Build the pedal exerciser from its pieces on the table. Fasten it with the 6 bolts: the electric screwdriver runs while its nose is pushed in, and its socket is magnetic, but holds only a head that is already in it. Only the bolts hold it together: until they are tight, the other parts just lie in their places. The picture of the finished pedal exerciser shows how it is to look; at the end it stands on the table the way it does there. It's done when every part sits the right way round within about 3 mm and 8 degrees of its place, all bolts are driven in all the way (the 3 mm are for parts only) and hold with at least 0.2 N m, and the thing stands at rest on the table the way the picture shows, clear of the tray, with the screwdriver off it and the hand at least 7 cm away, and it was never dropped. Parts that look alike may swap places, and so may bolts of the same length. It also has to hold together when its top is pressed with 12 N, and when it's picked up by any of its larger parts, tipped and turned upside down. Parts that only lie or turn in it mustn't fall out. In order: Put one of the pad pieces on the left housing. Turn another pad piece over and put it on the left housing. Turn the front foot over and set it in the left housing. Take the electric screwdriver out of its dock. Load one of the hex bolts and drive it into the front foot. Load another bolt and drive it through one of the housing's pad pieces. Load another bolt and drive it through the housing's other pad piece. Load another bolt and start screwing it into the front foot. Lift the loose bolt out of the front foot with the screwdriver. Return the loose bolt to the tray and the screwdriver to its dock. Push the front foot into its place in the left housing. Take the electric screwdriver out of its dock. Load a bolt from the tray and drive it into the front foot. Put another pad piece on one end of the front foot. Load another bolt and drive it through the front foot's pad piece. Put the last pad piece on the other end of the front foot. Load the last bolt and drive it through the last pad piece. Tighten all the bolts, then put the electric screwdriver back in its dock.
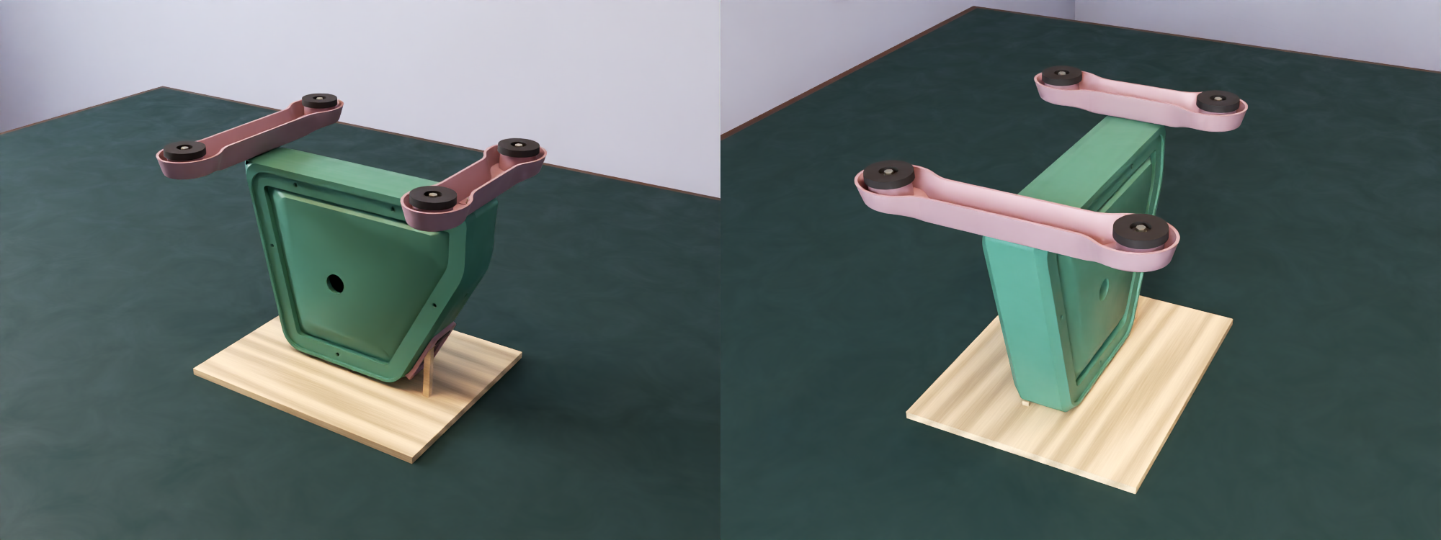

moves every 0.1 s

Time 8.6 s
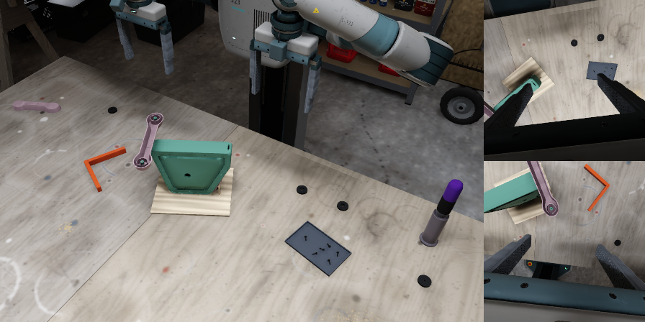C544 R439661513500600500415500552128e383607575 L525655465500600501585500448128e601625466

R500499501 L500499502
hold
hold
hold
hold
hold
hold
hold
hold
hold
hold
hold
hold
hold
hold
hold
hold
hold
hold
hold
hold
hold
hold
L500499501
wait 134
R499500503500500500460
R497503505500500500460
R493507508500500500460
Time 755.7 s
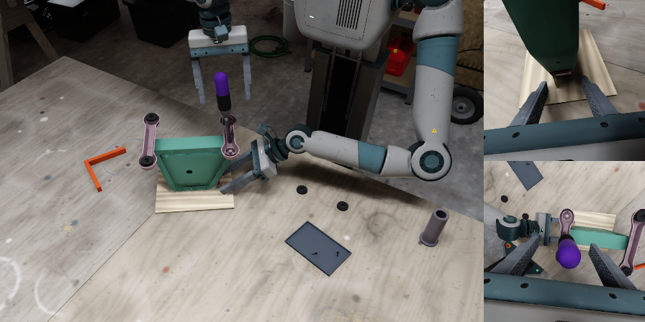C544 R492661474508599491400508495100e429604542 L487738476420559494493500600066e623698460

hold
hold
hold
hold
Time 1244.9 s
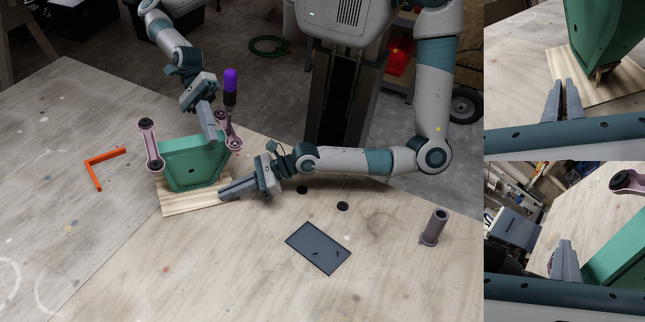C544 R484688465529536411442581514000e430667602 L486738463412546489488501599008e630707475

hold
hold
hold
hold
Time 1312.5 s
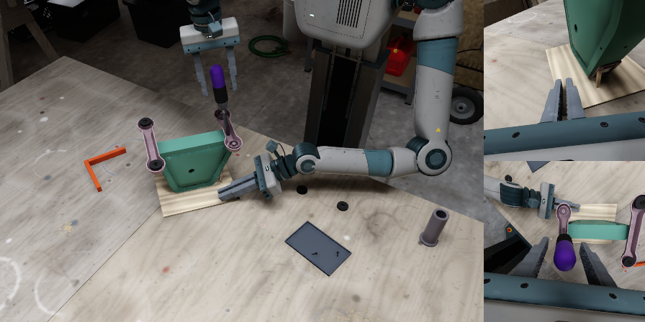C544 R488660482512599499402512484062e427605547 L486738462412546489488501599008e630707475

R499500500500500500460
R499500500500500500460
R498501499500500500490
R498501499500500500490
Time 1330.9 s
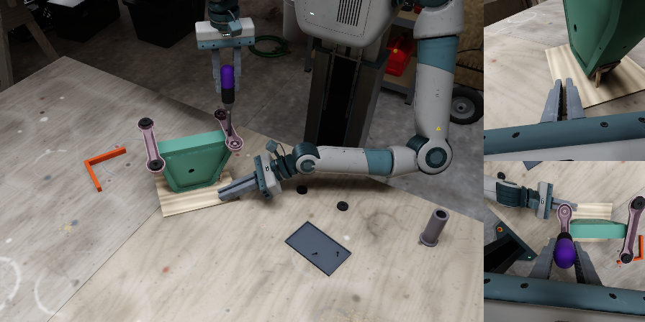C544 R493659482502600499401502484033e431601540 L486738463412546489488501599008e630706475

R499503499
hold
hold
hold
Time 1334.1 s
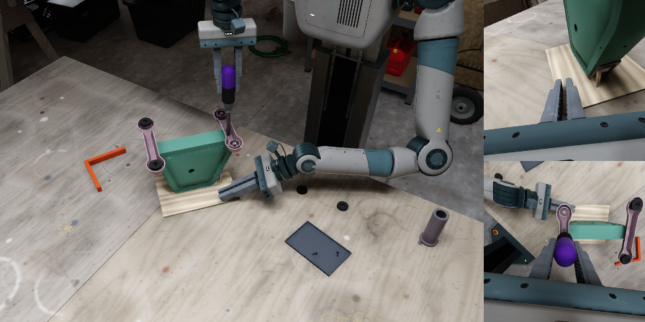C544 R493660483500600494401499483033e430601542 L487738463412546489488501599008e630707475

R500498495
R500499497504500500500
R499501500
hold
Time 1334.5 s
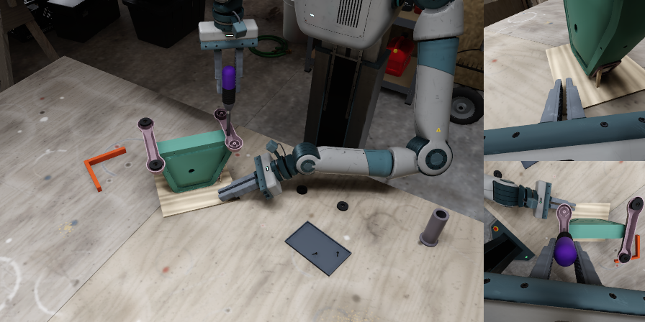C544 R493659482499600499401498483033e432600539 L486738462412546489488501599008e630707475

hold
hold
hold
hold
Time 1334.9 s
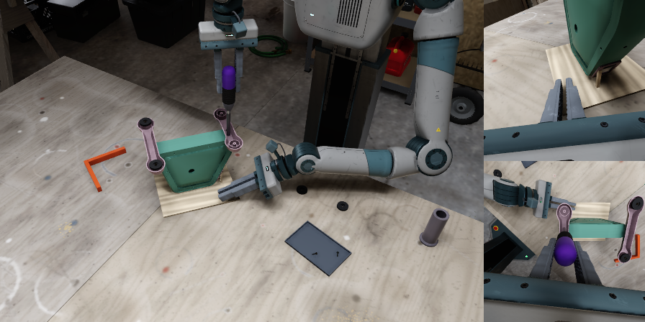C544 R493659482498600499401498483033e432599539 L486738462412546489488501599008e630707475

hold
hold
hold
hold
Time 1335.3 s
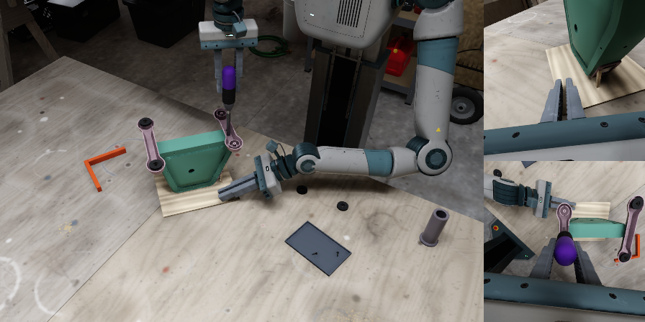C544 R493659482498600500401498483033e432599539 L486738462412546489488501599008e630707475

hold
hold
R499503499
R499502499
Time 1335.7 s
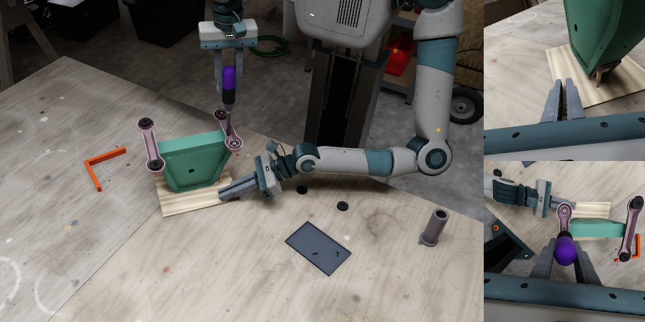C544 R493659482498600500401498483033e432599539 L486738462412546489488501599008e630707475

hold
hold
hold
hold
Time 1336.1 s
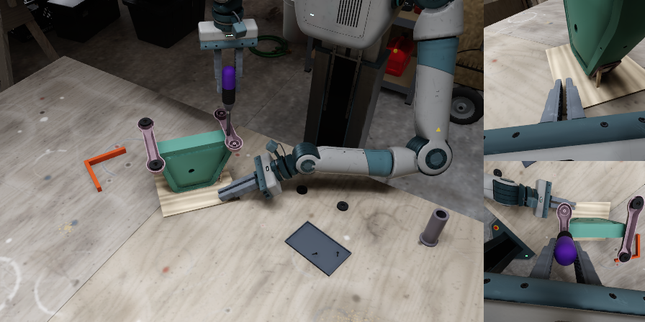C544 R493659482499600500401499483033e432599539 L486738462412546489488501599008e630707475

hold
hold
hold
hold
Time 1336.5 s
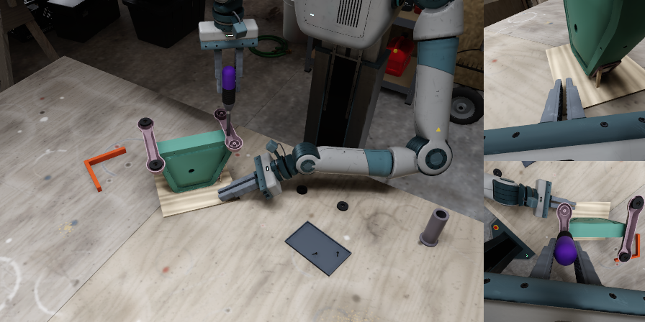C544 R493659482498600500401498483033e432599538 L486738462412546489488501599008e630707475

R499503499
hold
R499502499
hold
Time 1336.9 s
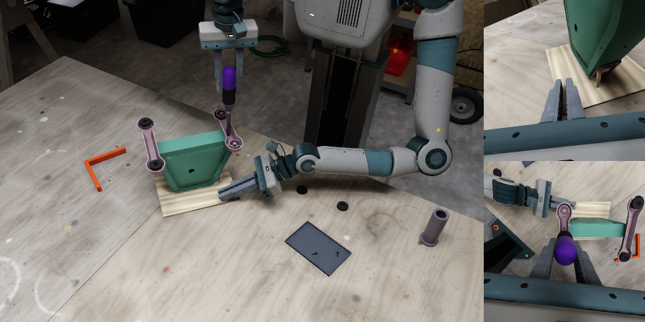C544 R493659482498600500401498483032e432599538 L486738462412546489488501599008e630707475

hold
R498502498501500499500
R498502496505501499500
R499503493507500500500
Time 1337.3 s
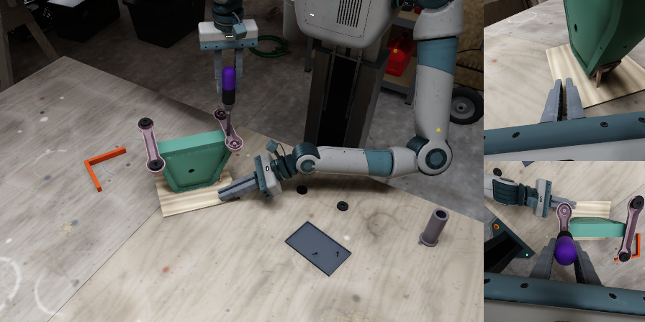C544 R493659482498600501401499483032e432599538 L486738462412546489488501599008e630707475

R499503492
R500505493504500500500
R499508495
R498509497
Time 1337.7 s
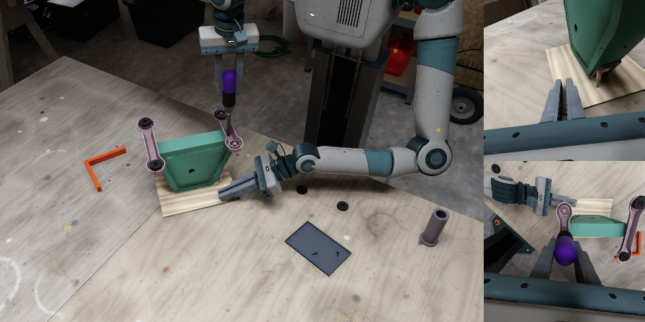C544 R494660480498600507401499483032e435599534 L486738462412546489488501599008e630707475

R498510498
R498510498
hold
hold
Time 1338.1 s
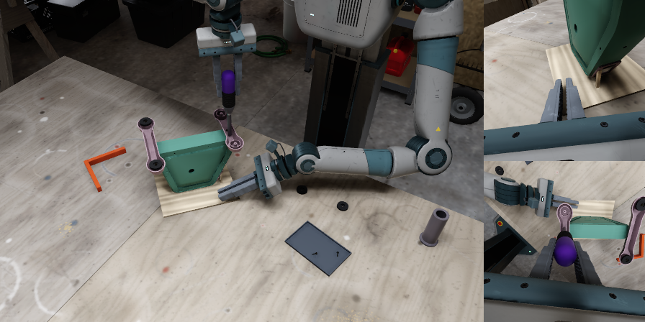C544 R493660480501600505402502483033e434601535 L486738463412546489488501599008e630707475

hold
hold
R499510497
R499507498500501503500
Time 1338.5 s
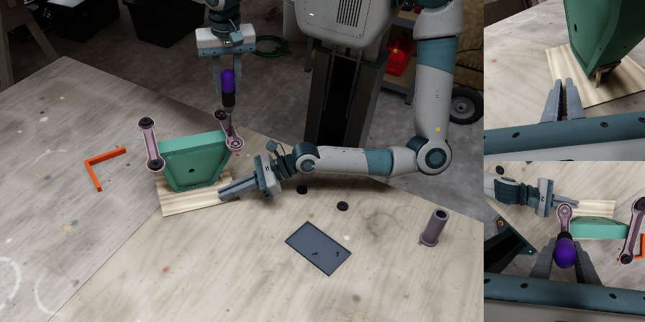C544 R493661480501600506402502483033e433601536 L486738463412546489488501599008e630707475

R499502501498501503500
R498499503496501503500e497493507
R498498504495502502500
R498497504497501502500
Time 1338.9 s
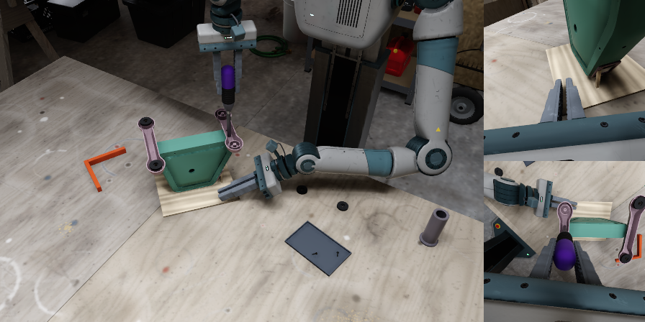C544 R493660482500600501401500483033e432600538 L486738463412546489488501599008e630707475

R498499502498501500500
hold
hold
R499499498
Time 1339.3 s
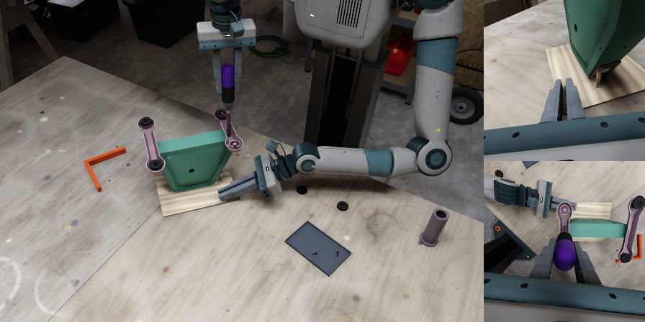C544 R493660482500600499401500484032e431600540 L486738463412546489488501599008e630707475

hold
hold
hold
R499501498
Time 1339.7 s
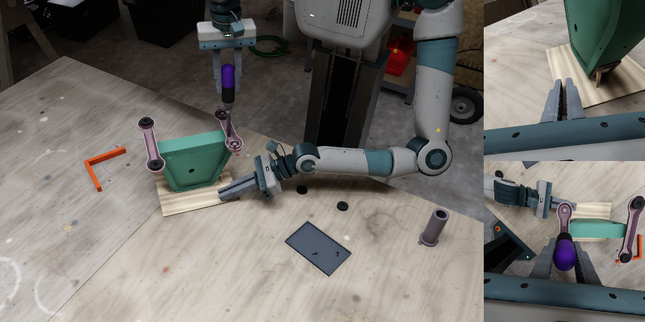C544 R493660482500600499401500484032e431600540 L486738463412546489488501599008e630707475

R499500498
R498500498
hold
hold
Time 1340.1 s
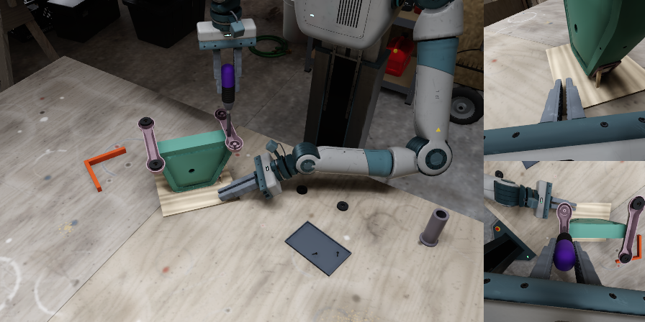C544 R493660482500600499401500484033e431600540 L486738463412546489488501599008e630707475

hold
hold
hold
hold
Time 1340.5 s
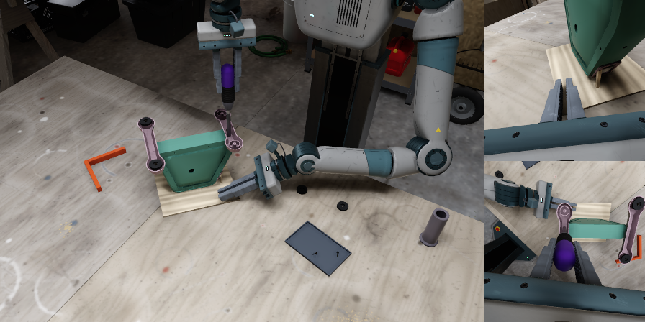C544 R493659482500600499401500484033e431600540 L486738463412546489488501599008e630707475

hold
hold
hold
hold
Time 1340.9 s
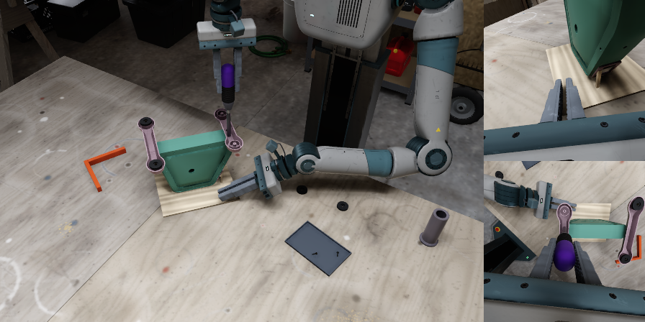C544 R493659482500600498401500484033e431600540 L486738463412546489488501599008e630707475

hold
hold
hold
hold
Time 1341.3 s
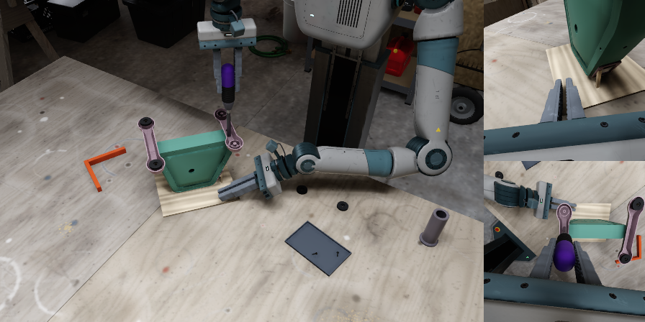C544 R493659482500600498401500484033e431600540 L486738463412546489488501599008e630707475

hold
hold
hold
hold
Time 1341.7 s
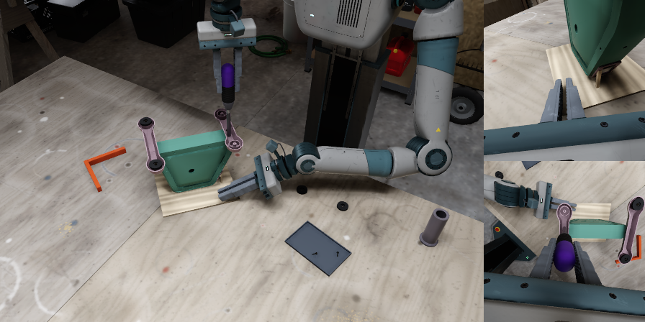C544 R493659482500600498401500484033e431600540 L486738463412546489488501599008e630707475

R498501499502500501500
R500501500500500504500
R502501501498500507500
R504502502
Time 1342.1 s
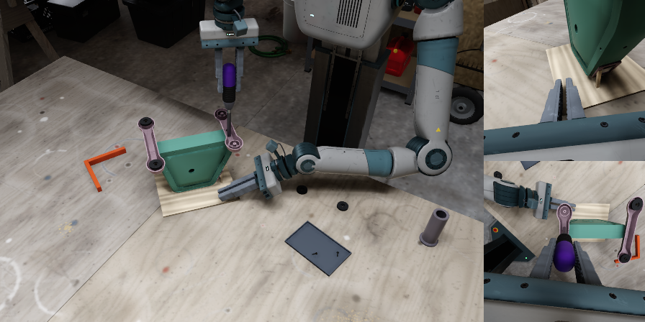C544 R494659482498600497401497483033e431599539 L486738463412546489488501599008e630707475

R504503502499500506500
R503505502
R501508500
R501510500
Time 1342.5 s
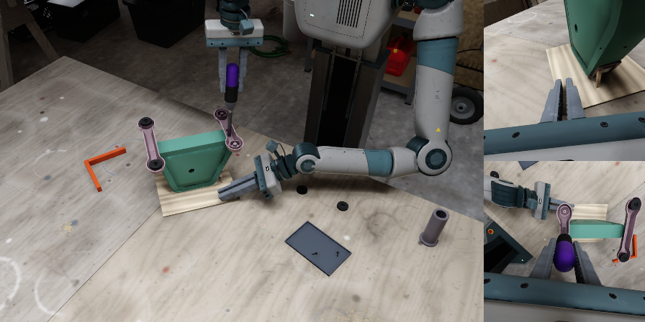C544 R495660483494600495402494484032e432598538 L486738463412546489488501599008e630707475

R500510499
hold
R499509499
hold
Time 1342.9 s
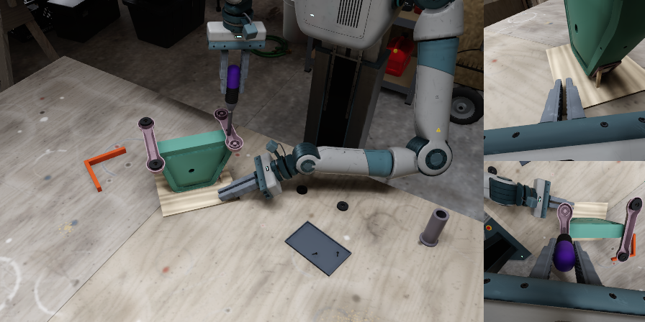C544 R496660482493600498402493483033e434598536 L486738463412546489488501599008e630707475

hold
hold
R498507502
R496503502500501499500
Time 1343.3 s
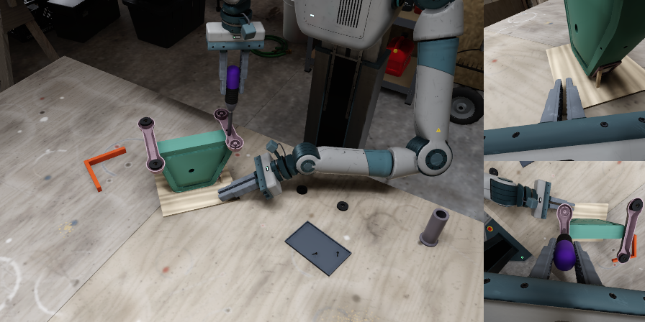C544 R496661482494600498402494483033e433599536 L486738462412546489488501599008e630707475

R495498501500501498500
R492496500501501496500
R492496499501501496500
R493498499500501497500
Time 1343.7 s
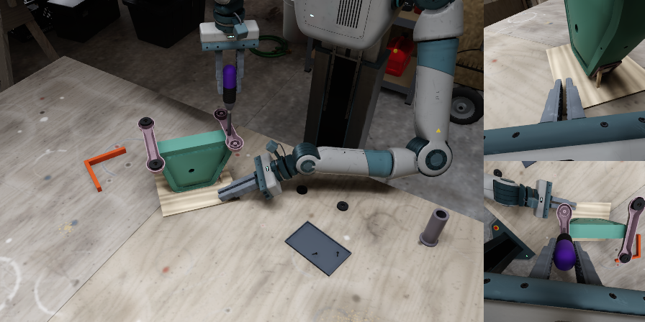C544 R494660481499600500401499484033e432600538 L486738462412546489488501599008e630708475

hold
hold
hold
hold
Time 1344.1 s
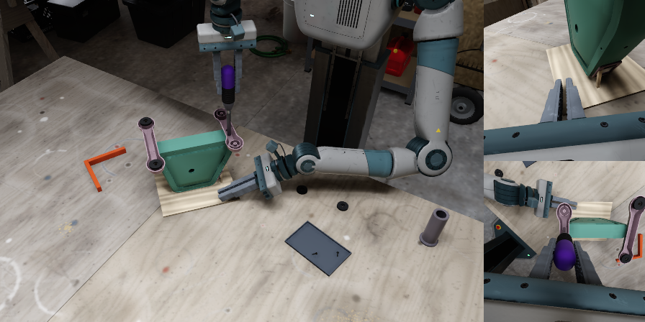C544 R493660481500600501401500484033e432600539 L486738462412546489488501599008e630708475

hold
hold
hold
hold
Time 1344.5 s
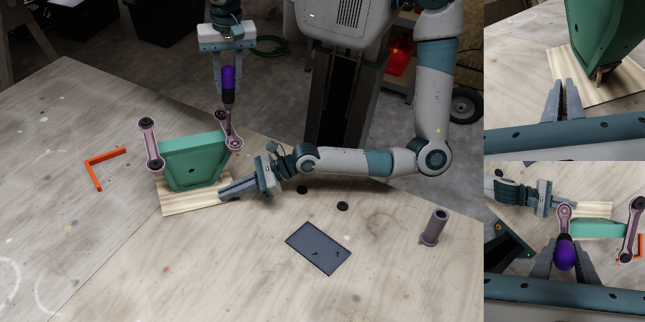C544 R493660481500600501401500484033e432600539 L486738462412546489488501599008e630708475

hold
hold
hold
hold
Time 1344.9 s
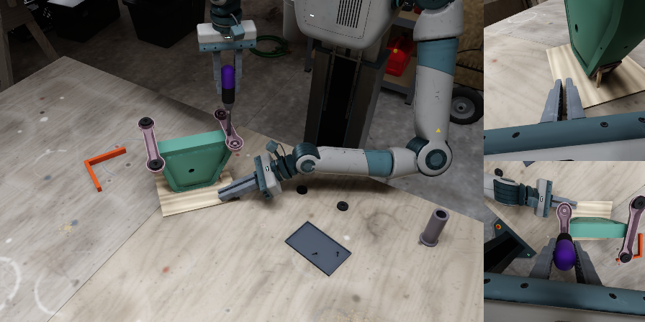C544 R493660482500600502401500484033e432600538 L486738462412546489488501599008e630708475

hold
hold
hold
hold
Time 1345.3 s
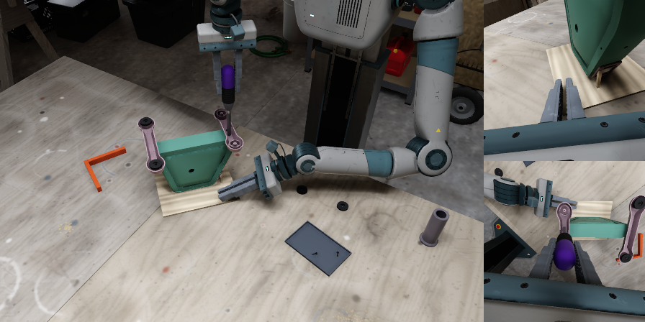C544 R493660482500600502401500484033e432600538 L486738462412546489488501599008e630708475

hold
hold
hold
hold
